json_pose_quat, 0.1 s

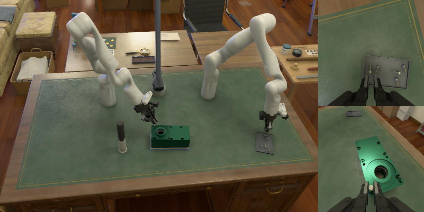R 373 -72 139, 24 52 -82, 91 -42 0, 11. L 448 571 81, 3 13 -99, 97 -25 0, 10. Camera 1457 -208 1349, -70 10 -71, 12 99 2
{"right": {"position": [0.373, -0.072, 0.139], "rotation": [0.162, -0.805, -0.511, -0.254], "gripper": 0.011}, "left": {"position": [0.448, 0.571, 0.081], "rotation": [0.041, -0.789, -0.611, -0.053], "gripper": 0.010}}

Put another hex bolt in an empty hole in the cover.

{"right": {"position": [0.373, -0.073, 0.139], "rotation": [0.165, -0.804, -0.512, -0.253], "gripper": 0.000}, "left": {"position": [0.447, 0.573, 0.066], "rotation": [0.044, -0.787, -0.613, -0.056]}}
